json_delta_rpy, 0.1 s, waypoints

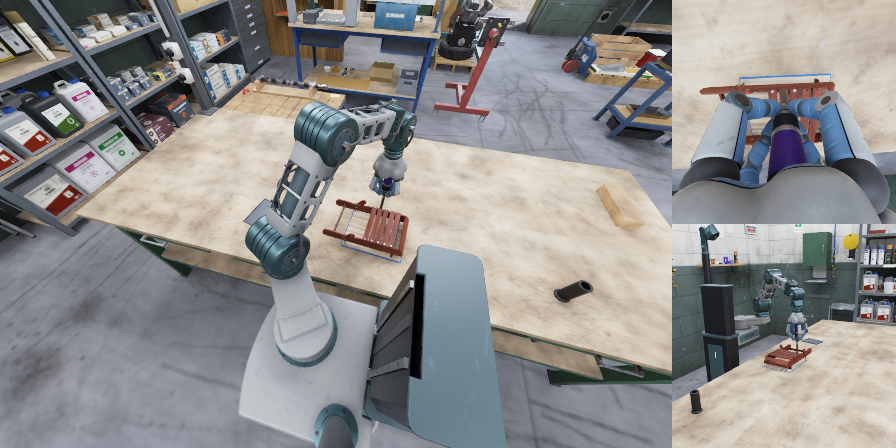R -64 -524 176, -2 -2 -100, -63 78 0, 20, tips 0 -19 155, 19 0 155, 0 20 155, -19 0 154. Base. Head -75 54. Camera -41 92 773, 15 -57 -81, -97 -26 0

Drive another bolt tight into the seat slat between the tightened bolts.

{"arm": {"position": {"x": 0.0, "y": 0.1, "z": -3.9}, "rotation": {"roll": 0.2, "pitch": -0.1, "yaw": 0.0}, "grip": 0.03, "thumb": {"thumb_x": 1.0, "thumb_y": 24.8, "thumb_z": -14.8}, "index": {"index_x": -39.0, "index_y": -9.0, "index_z": -28.0}, "middle": {"middle_x": 5.0, "middle_y": -32.0, "middle_z": -22.0}, "ring": {"ring_x": 33.0, "ring_y": -9.0, "ring_z": -23.0}}, "base": {"forward": -0.2, "left": 0.0, "turn_left": 0.0}, "head": {"pan": 0.4, "tilt": -0.1}}
